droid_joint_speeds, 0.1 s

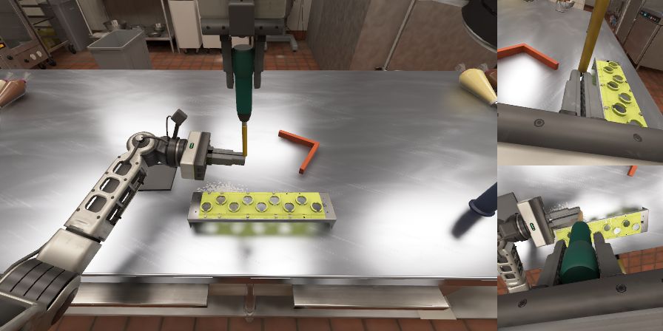R joints 110 5 -88 64 -74 101 -119, 487 9 281, 3 0 -100, 0 -100 0, 34. L joints 31 18 -23 79 -74 74 -75, 486 20 99, -1 -99 -12, -100 1 0, 2. Torso joints 325. Base. Head 0 45. Camera 122 0 440, 71 0 -71, 0 -100 0

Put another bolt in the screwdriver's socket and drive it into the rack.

[0.00, 0.00, 0.00, 0.00, 0.00, 0.00, 0.00, 0.78, 0.00, 0.00, 0.00, 0.00, 0.00, 0.00, 0.00, 0.96, 0.000, 0.000, 0.000, 0.00, 0.00, 0.00]
